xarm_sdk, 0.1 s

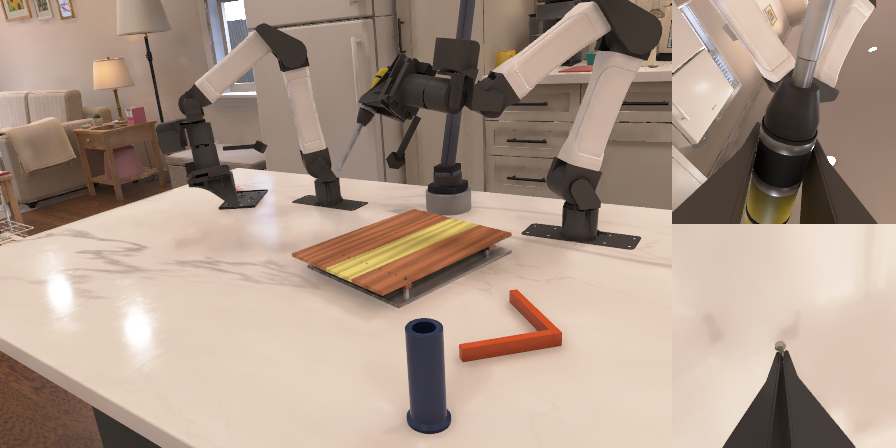R 258 -419 47, 11 23 -97, 69 68 24, 2. L 198 -57 265, -26 -96 10, 79 -16 60, 32. Camera 1110 585 411, -73 -60 -32, -61 79 -10
right.set_servo_cartesian([258.1, -418.9, 47.2, 166.0, -4.9, 135.6])
right.set_gripper_position(19)
left.set_servo_cartesian([198.0, -57.1, 265.3, 80.7, 52.8, -22.8])
left.set_gripper_position(359)

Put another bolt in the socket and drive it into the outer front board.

right.set_servo_cartesian([284.0, -382.0, 53.2, 161.5, -7.8, 138.5])
right.set_gripper_position(0)
left.set_servo_cartesian([198.2, -57.1, 265.5, 80.7, 52.7, -22.8])
left.set_gripper_position(300)
